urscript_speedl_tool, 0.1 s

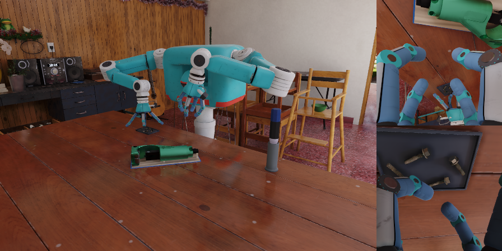R -245 419 1333, 2 99 -16, 10 -16 -98, 17, tips 0 -18 111, 95 0 110, 0 13 111, -93 0 112. L -2 257 1003, -22 96 18, -39 9 -92, 45, tips 0 29 124, 30 0 123, 0 -30 123, -29 0 123. Base. Camera 1216, -1 30 95, 100 2 0

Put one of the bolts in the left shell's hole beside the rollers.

speedl(in_tool([-0.005, -0.012, 0.054, 0.04, 0.00, -0.05]), a=5) # right
rq_move(228) # right
set_thumb([0.000, 0.011, 0.000]) # right
set_index([0.000, 0.000, 0.000]) # right
set_middle([0.000, 0.000, 0.000]) # right
set_ring([0.000, 0.000, 0.000]) # right
speedl(in_tool([0.000, 0.000, 0.000, 0.00, 0.00, 0.00]), a=5) # left
rq_move(164) # left
set_thumb([0.000, 0.000, 0.000]) # left
set_index([0.000, 0.000, 0.000]) # left
set_middle([0.000, 0.000, 0.000]) # left
set_ring([0.000, 0.000, 0.000]) # left
set_base([0.000, 0.000, 0.00])
